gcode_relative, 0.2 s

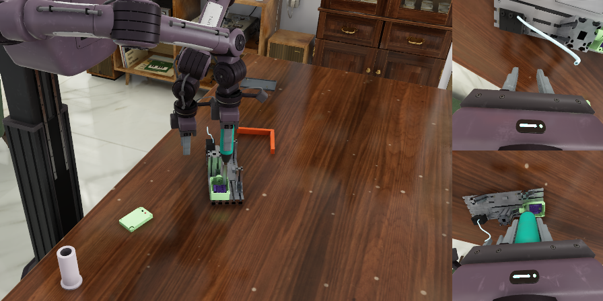R 489 53 180, 1 0 -100, 43 -90 0, 36. L 328 128 80, -3 4 -100, 55 -83 -5, 38. Base. Camera 859 -998 873, -28 79 -54, 93 36 4

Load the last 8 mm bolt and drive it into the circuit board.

T1 G91 G1 X-0.4 Y-0.1 Z-0.8 A0.0 B0.0 C0.0 S26.2
